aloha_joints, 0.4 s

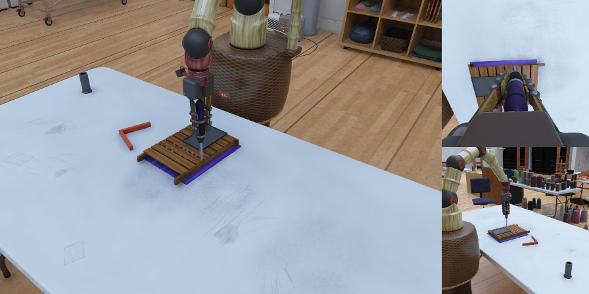R joints -20 25 32 79 0 44 -67, 623 212 174, 1 0 -100, 100 -6 1, 29. Torso joints 255. Base. Camera 1415 891 828, -65 -49 -58, -60 80 0
[-0.342, 0.430, 0.555, 1.376, 0.000, 0.775, -1.161, 0.22, 0.255, 0.000, 0.000, 0.000]

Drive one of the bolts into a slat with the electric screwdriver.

[-0.342, 0.439, 0.556, 1.372, 0.001, 0.771, -1.161, 0.00, 0.255, 0.000, 0.000, 0.000]
